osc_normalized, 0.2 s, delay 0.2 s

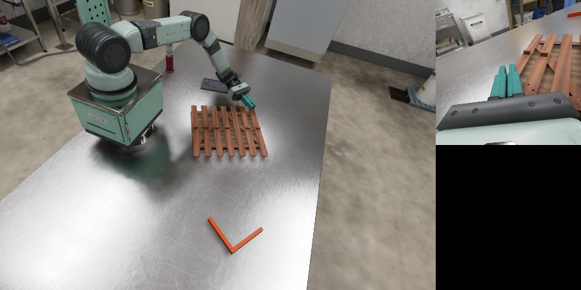R 433 358 53, 84 -50 -20, -51 -86 0, 6. Camera 527 -560 773, -16 64 -75, 92 37 12

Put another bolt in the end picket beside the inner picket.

[0.000, -0.002, -0.023, 0.000, 0.000, 0.000, 1.00]
